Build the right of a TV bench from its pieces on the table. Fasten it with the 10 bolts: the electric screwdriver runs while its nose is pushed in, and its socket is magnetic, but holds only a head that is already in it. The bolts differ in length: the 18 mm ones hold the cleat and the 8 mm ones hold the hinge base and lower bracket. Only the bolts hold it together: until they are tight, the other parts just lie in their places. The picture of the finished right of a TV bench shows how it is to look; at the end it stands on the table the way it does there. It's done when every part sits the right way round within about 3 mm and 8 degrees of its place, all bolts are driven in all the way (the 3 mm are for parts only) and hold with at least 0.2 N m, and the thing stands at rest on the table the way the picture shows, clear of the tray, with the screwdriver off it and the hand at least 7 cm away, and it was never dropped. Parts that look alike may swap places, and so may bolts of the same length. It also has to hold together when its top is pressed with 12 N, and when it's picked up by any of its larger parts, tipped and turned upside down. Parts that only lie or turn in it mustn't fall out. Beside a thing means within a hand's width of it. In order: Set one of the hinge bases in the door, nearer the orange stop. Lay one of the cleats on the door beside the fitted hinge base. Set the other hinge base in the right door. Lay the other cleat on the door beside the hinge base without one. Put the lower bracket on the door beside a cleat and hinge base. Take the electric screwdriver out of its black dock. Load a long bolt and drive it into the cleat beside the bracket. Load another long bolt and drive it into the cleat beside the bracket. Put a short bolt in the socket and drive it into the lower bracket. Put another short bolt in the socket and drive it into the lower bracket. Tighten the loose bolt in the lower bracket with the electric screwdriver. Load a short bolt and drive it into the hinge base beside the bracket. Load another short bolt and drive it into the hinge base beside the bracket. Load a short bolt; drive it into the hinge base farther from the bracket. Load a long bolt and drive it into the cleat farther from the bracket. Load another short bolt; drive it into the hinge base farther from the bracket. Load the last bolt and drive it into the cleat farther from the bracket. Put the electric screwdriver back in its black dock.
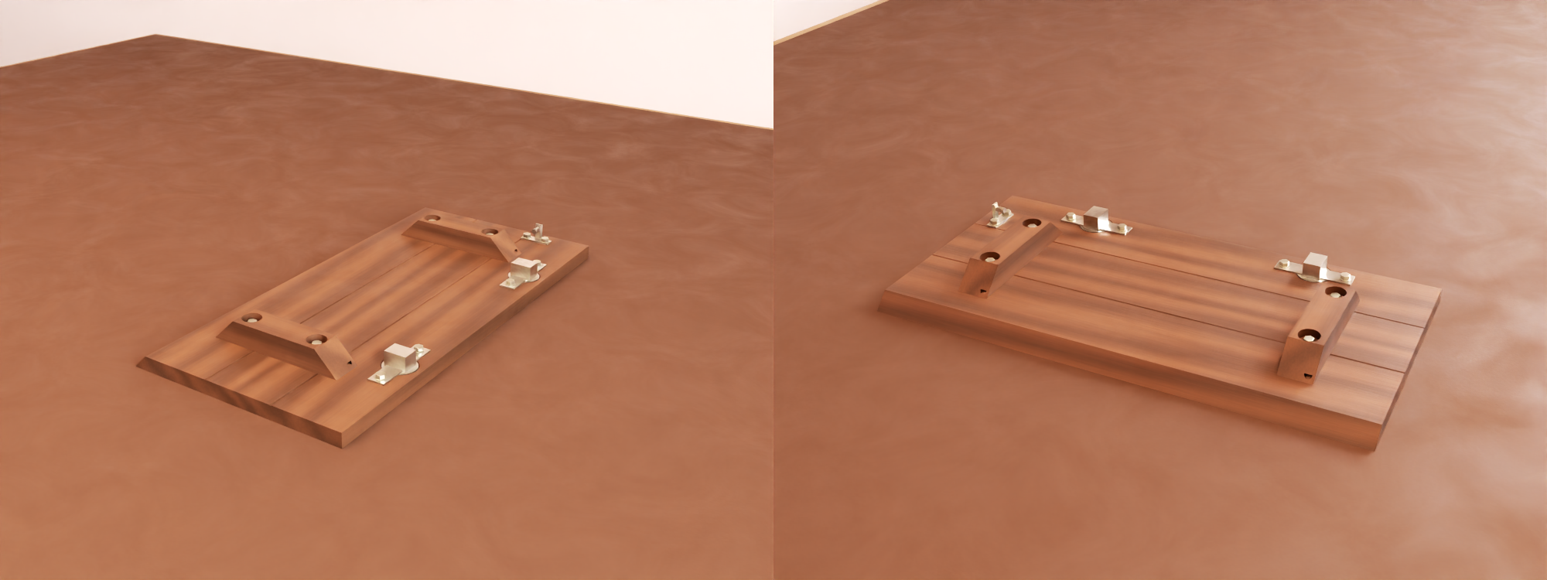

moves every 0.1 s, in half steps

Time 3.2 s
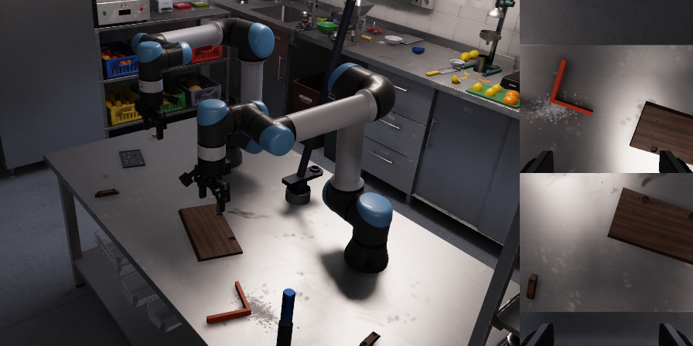C530 R426698648500600500562500421085 L483708559501600500438500579086

hold
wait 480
L500500500500500500477
L504496495
L512490489
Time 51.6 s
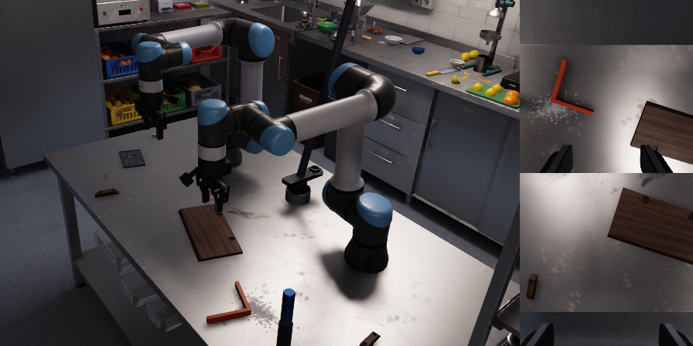C530 R426698648500600500562500421085 L484707558501600500438500579063

L525482477499498502500
L538472464499496502500
L553462453497494500500
L562456445497492500500
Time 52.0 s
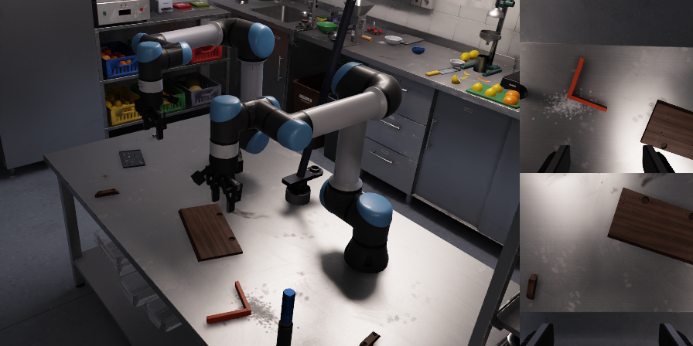C530 R426698648500600500562500421085 L493700550500600499435501576063

L569454438497492500500
L570460436499494502500
L570466436497494500500
L573474433497492500500
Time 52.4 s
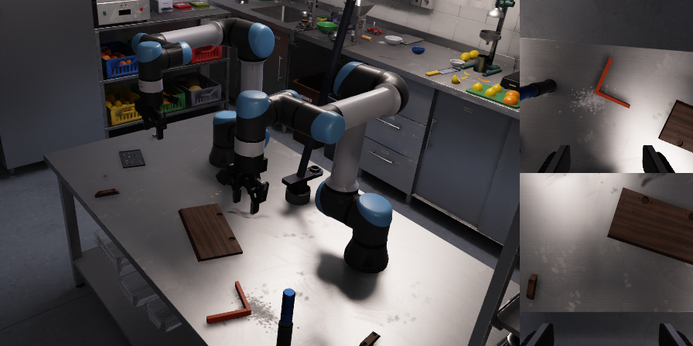C530 R426698648500600500562500421085 L509692536498600497431501573063

L573484433497492500500
L577492432496492502500
L577496432496492502500
L577498432497492500500
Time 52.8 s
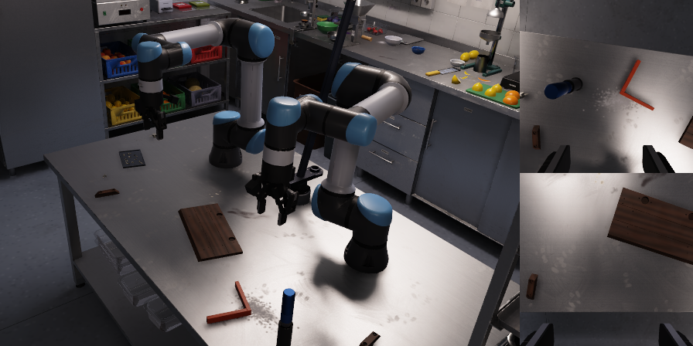C530 R426698648500600500562500421085 L524690523496600496428500569063

L575498430497492500500
L575500427496492502500
L574502429496494502500
L574504432497494500500
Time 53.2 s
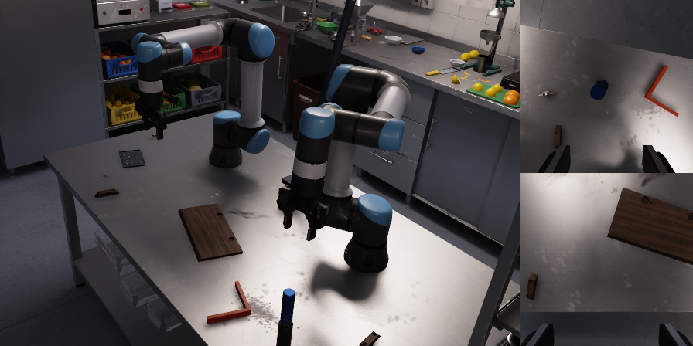C530 R426698648500600500562500421085 L542690506494600494424500565063

L570512436497492500500
L565526442497492500500
L556542450496494499500
L548556457497496500500
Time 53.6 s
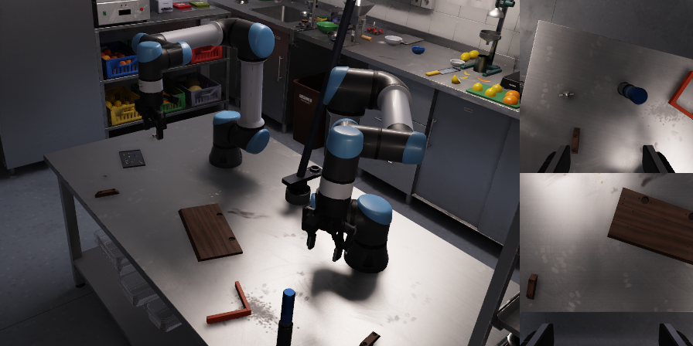C530 R426698648500600500562500421085 L556697494494599492421500561063

L541574461497496500500
L534588466497496500500
L529594472497496500500
L528596474
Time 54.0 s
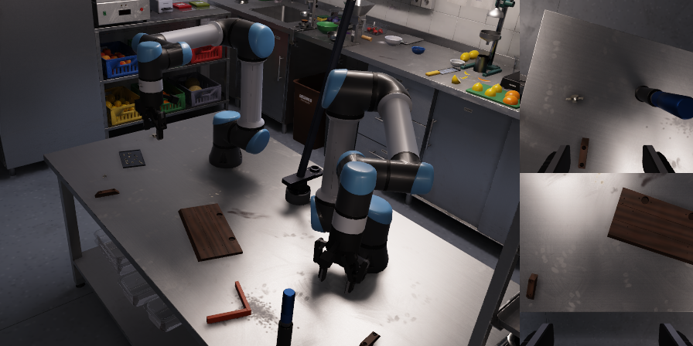C530 R426698648500600500562500421085 L564716487493599491419500559063

L528596474497498500500
L528596474497496500500
L528600474497496500500
L526598475
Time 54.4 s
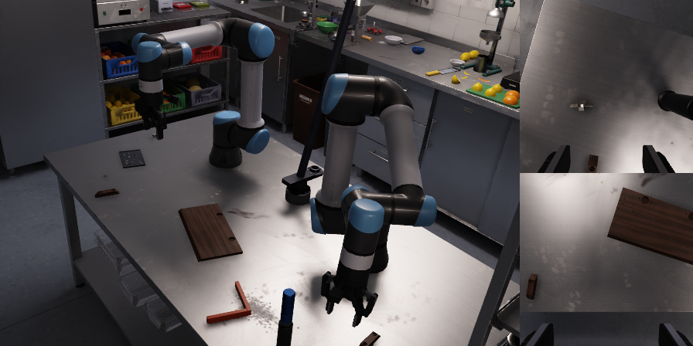C530 R426698648500600500562500421085 L569734482493599490418500557063

L526598475497498500500
L528598474496496502500
L528596474
L528598474499498502500
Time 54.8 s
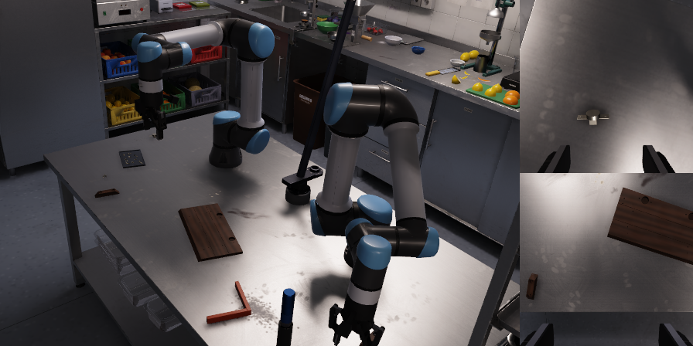C530 R426698648500600500562500421085 L577758476492599489417500555063

L521590479499498502500
L514580483497498500500
L505556488
L500538494
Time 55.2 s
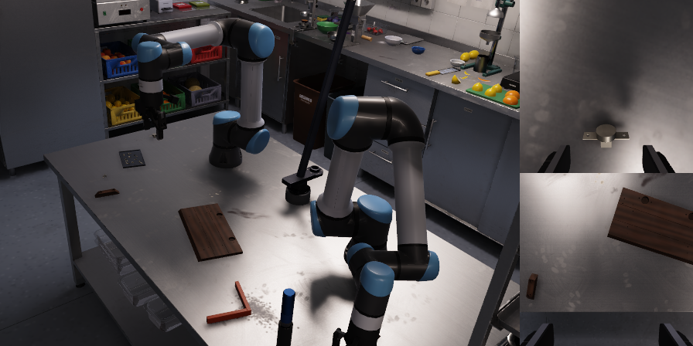C530 R426698648500600500562500421085 L580773472492599488416500554063

L497518497
hold
hold
hold
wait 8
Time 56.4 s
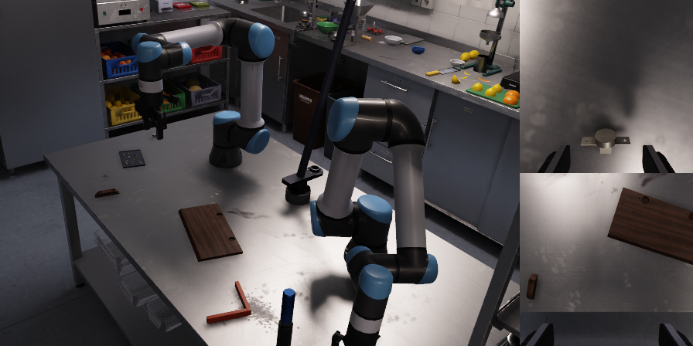C530 R426698648500600500562500421085 L579774472492599488416500554063

L500502500500500500497
L500512497
L500520497
L498524499
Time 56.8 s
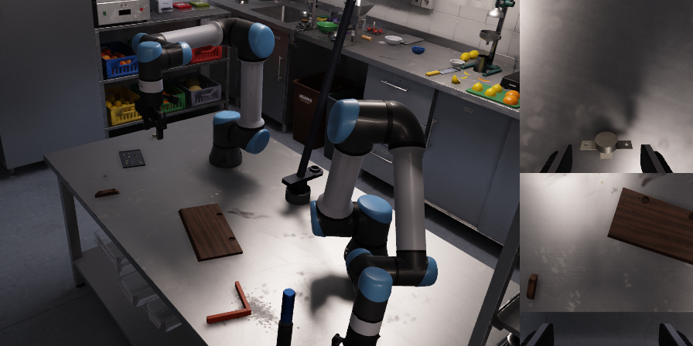C530 R426698648500600500562500421085 L579776472492599488416500554060

L498522499500498500500
L500518497
L500516497
hold
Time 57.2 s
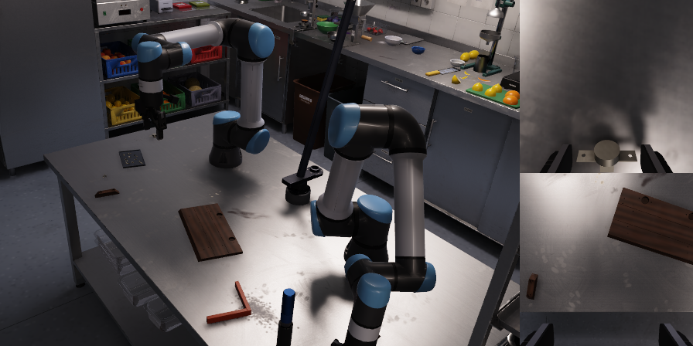C530 R426698648500600500562500421085 L579780471492599488416500554060

hold
hold
hold
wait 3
L500500500500500500460
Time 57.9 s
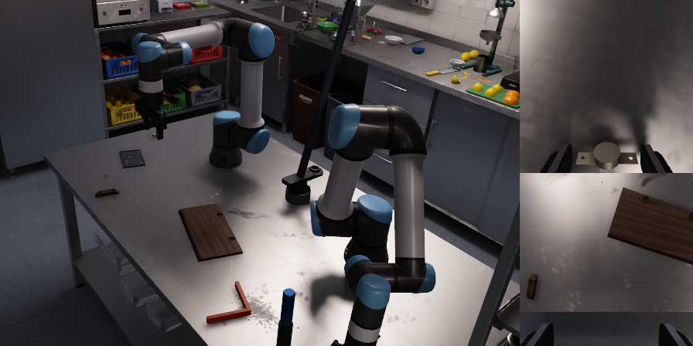C530 R426698648500600500562500421085 L579781471492599488416500554060

L500500500500500500460
L500500500500500500460
L500500500500500500490
L500500500500500500490
L500500500500500500490
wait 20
L500496500
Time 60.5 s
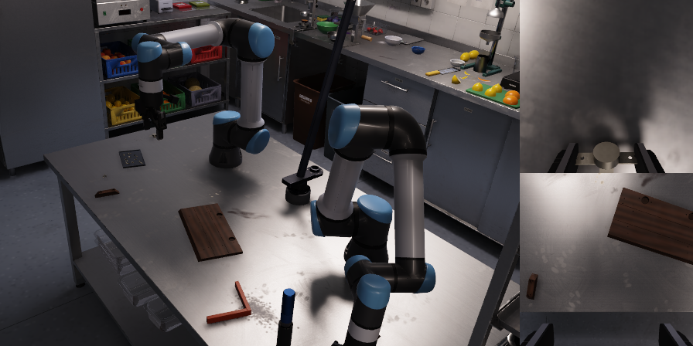C530 R426698648500600500562500421085 L579781471492599488416500554049

L499484502
L496466505
L490444515504500498500
L482430527510500495500
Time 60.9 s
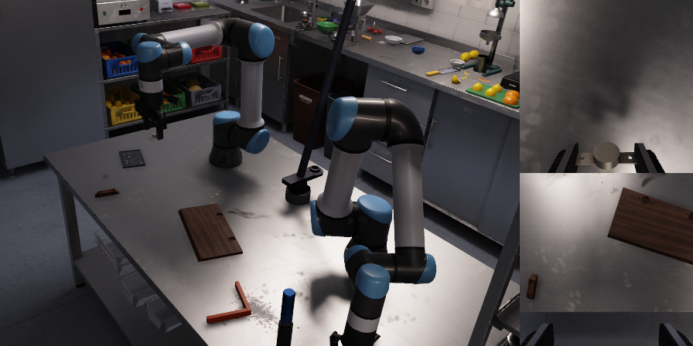C530 R426698648500600500562500421085 L577772474493599489416500554049

L472416539512500492500
L466414549515500492500
L464412551516500490500
L464414554516500490500
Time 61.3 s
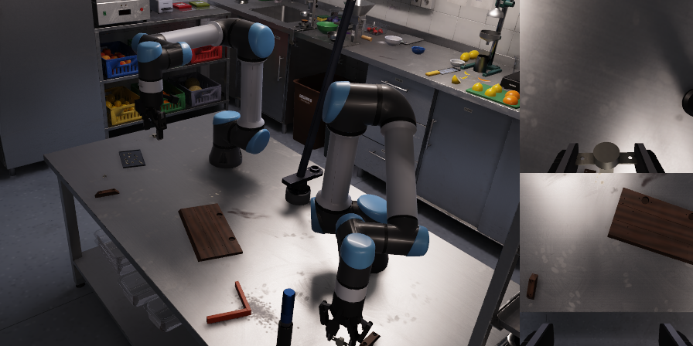C530 R426698648500600500562500421085 L571756482499600497416500554049

L463414553516500490500
L464416551516500490500
L466416552518500492500
L463416555519500490500
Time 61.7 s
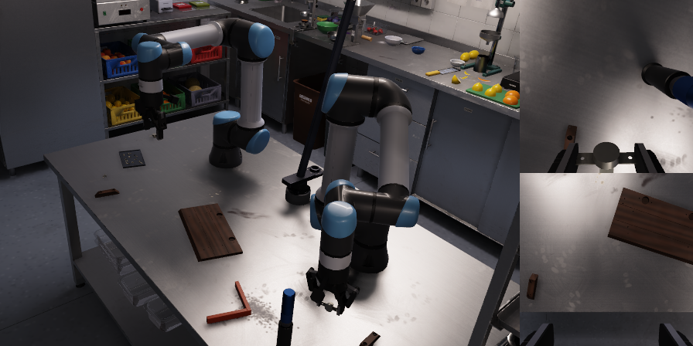C530 R426698648500600500562500421085 L563737494505600508416501554049

L461428558520500488500
L457440563520500488500
L451456569522500487500
R501502498500502500460 L446468575523500485500
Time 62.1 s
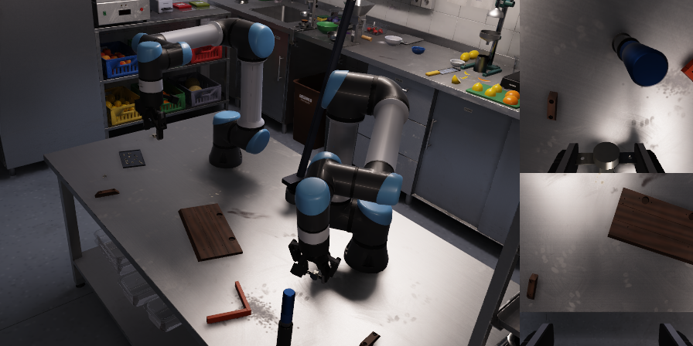C530 R426698648500600500562500421085 L552723509516596523416501554049

R510506495499504502460 L442484580525500487500
R520512488496510502460 L441494584526500485500
R536518476492518503467 L439498587527500484500
R550526466490528505500 L437500589527498484500
